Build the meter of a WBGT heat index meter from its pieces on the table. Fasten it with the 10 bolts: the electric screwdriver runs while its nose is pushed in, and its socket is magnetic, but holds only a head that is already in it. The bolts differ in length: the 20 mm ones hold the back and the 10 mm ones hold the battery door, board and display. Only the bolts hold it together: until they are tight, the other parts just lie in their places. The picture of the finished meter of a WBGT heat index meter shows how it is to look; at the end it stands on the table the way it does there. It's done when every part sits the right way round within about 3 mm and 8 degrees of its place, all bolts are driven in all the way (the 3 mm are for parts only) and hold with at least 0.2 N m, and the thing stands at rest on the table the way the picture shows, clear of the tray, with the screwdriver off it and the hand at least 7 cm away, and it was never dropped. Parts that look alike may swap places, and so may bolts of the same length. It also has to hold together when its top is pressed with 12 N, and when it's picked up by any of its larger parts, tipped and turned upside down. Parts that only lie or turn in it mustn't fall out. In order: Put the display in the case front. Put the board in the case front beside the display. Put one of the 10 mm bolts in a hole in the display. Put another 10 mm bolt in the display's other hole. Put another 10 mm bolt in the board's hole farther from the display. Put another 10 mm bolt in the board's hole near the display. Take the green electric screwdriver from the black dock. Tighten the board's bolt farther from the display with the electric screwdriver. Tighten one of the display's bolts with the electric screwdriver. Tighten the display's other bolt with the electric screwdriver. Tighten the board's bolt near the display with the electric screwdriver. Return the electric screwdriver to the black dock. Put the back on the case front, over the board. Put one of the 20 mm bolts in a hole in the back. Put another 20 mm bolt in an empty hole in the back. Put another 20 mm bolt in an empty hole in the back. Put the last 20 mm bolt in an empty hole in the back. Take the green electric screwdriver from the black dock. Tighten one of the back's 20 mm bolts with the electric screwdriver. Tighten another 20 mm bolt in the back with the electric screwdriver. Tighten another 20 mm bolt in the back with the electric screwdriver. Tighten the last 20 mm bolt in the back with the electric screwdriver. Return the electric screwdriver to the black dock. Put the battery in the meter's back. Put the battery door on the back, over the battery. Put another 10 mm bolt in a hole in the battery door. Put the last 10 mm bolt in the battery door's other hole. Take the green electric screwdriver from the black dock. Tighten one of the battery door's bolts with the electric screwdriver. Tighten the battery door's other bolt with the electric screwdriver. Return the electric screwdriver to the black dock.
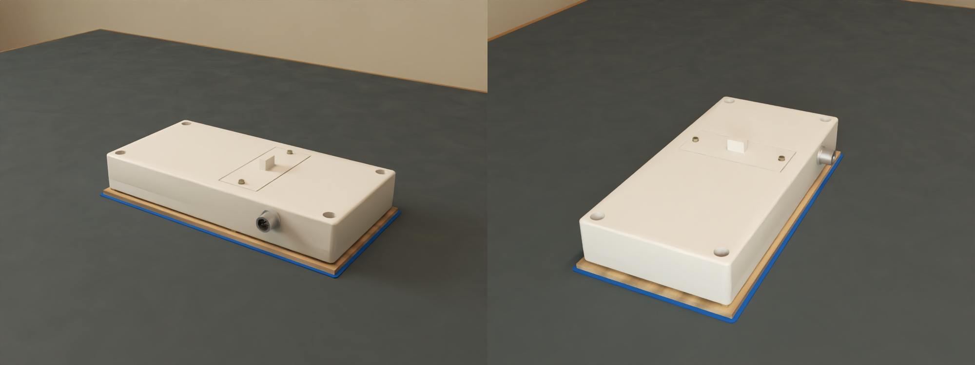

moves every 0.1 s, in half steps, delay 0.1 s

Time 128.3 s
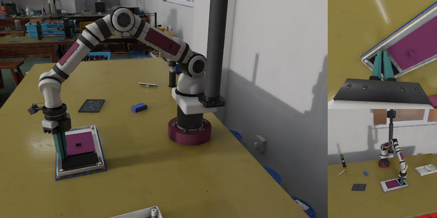C524 R415634438503600500529500596004

R496506499500460503500
R499506499499496501500
R501506499499530501500
R500506500499560501500
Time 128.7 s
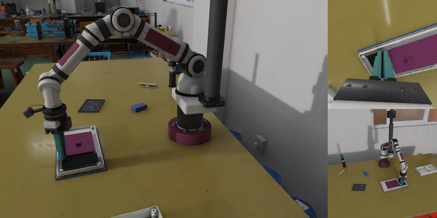C524 R415634438503600500511500599004

R500504503500580500500
R497504503501594499500
R497504503501600499500
R497504503501604501500
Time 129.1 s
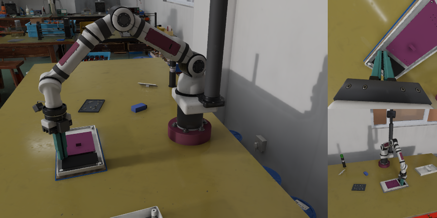C524 R414634438503600498564500577004

R499504501501604501500
R499504501501604499500
R500504503501604499500
R500504503501604499500
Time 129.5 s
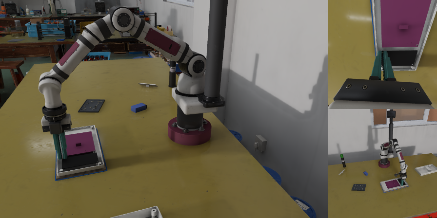C524 R414634440501600497599499514004

R501504501503602500500
R501504501501604499500
R501504501500604500500
R501504501500604500500
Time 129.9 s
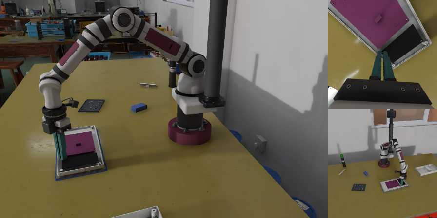C524 R414634441499600497583499444004

R501504501501604499500
R501504501500604497500
R501504501499604499500
R501504501499604499500
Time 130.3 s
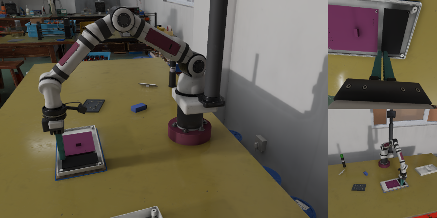C524 R415634442497600498524499403004

R501504501500604497500
R501504501501602499500
R501504501500602500500
R501504501500604500500
